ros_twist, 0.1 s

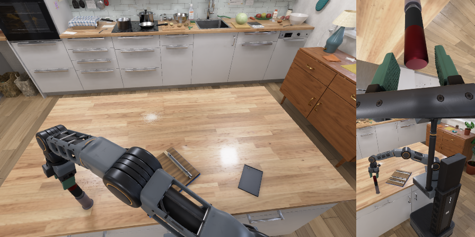R 365 553 235, -19 17 -97, -68 -73 0, 56. Base. Camera 23 161 829, 73 -5 -68, -7 -100 0

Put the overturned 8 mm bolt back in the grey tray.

twist: {linear: {x: 0.037, y: -0.062, z: 0.140}, angular: {x: -0.04, y: -0.05, z: -0.04}}
gripper: {position: 0.024}
cmd_vel: {linear: {x: 0.000, y: 0.000}, angular: {z: 0.00}}
